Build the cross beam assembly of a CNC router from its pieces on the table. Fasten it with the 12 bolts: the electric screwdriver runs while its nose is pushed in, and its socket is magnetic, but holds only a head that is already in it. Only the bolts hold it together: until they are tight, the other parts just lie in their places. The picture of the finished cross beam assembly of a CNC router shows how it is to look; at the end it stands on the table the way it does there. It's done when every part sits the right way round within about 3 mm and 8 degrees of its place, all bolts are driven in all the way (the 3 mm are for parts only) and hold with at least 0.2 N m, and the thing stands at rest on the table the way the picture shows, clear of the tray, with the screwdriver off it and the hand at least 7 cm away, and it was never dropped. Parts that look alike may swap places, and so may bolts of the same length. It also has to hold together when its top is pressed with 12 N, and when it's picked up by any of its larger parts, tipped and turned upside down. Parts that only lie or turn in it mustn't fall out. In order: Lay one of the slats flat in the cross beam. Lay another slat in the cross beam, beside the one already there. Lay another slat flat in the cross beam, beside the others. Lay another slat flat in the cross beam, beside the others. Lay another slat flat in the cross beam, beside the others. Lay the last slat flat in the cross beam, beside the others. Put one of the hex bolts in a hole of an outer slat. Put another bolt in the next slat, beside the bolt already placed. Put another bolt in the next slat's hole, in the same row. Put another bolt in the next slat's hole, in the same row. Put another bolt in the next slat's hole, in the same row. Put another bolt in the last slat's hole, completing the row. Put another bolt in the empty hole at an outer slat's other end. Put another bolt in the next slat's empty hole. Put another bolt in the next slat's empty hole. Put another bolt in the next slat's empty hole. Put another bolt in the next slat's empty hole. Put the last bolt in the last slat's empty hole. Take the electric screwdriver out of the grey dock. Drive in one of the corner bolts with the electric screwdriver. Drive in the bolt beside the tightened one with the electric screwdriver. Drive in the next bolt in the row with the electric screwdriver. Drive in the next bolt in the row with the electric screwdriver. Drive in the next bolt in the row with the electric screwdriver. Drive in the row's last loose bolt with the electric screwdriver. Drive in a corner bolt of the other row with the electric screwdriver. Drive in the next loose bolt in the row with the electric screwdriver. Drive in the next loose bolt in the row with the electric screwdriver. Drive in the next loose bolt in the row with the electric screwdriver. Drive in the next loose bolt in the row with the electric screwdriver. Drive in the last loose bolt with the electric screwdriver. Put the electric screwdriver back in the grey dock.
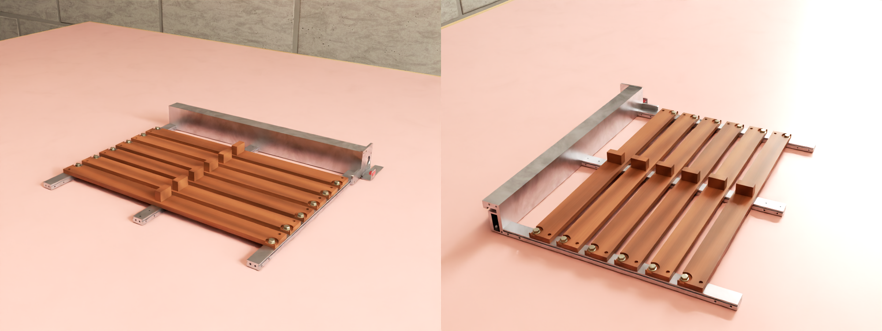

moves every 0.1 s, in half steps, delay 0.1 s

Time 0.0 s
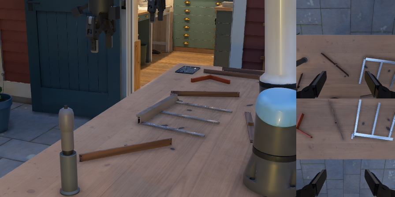C517 R511551679500600499463499407085 L468559561500600499537501593085

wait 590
R500494500
R500486500
R500480500
R500478500
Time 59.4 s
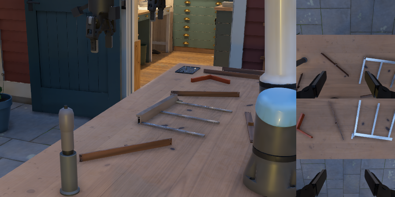C517 R511549679500600499463499407085 L468559561500600499537501593085

R519492502498504496500
R542514505497510493500
R560544505493522486500
R569568505487532477460
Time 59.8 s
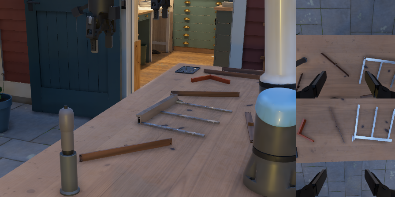C517 R517550680503600497458499409085 L468559561500600499537501593085

R571582504482542471460
R568582503478548468460
R570584503472552469471
R568582503468552471500
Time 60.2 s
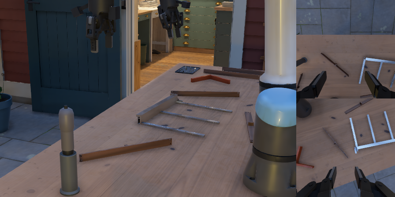C517 R534570681522594475427499431027 L468559561500600499537501593085

R565580502466552474500
R565580502463554478500
R565578502461554483500
R565578502461552487500
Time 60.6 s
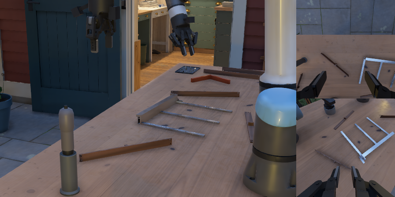C517 R548587681520579442406499466028 L468559561500600499537501593085

R563578501464546490500
R558576501469540495500
R549572501474532497500
R538566500482524500500
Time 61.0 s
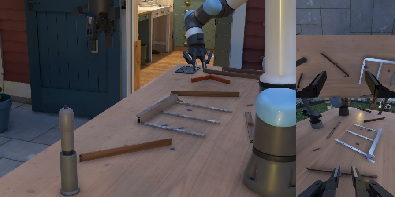C517 R559602682504562422400499494028 L468559561500600499537501593085

R524558500491514500500
R512548501497506499500
R504534503
R503522501
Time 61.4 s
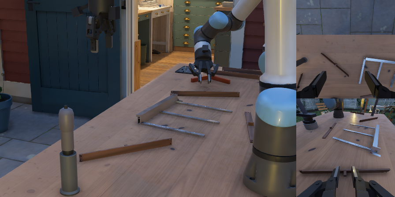C517 R564615682497556417400500503028 L468559561500600499537501593085

R500512500
hold
hold
hold
hold
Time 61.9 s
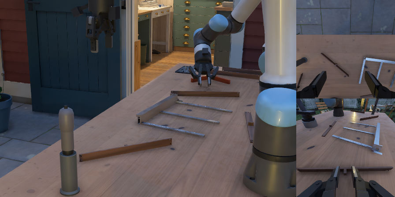C517 R564616682497557418400500503028 L468559561500600499537501593085

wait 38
R500504500
R501508497500500500496
R501516497
R502522499501498502500
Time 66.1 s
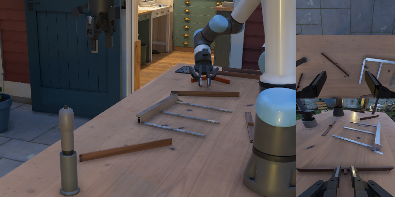C517 R564617681497557418400500503024 L468559561500600499537501593085

R502526499
R502526499500498500500
R500522500
R500516500
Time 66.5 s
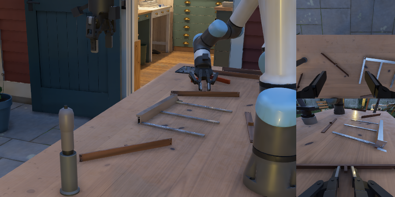C517 R564623681499557418400500501024 L468559561500600499537501593085

R500510500
R500506500
hold
hold
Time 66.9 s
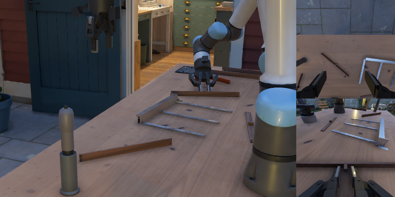C517 R564625681498557418400500502024 L468559561500600499537501593085

R500500500500500500476
hold
hold
hold
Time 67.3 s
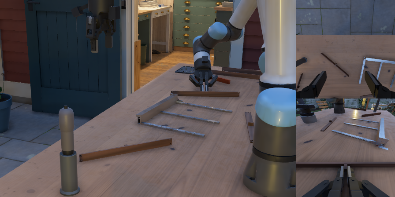C517 R564625681498557418400500502007 L468559561500600499537501593085

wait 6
R500498500
R500496500503500501500
R500492500507500501500
R499492498518500500500
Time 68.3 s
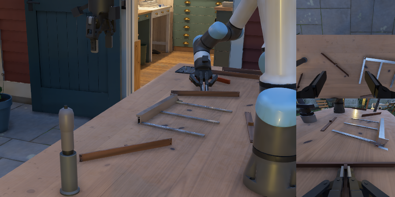C517 R564624681498558419400499502007 L468559561500600499537501593085

R499494498530500499500
R500496500541500498500
R500498500550500499500
R501498497555500500500
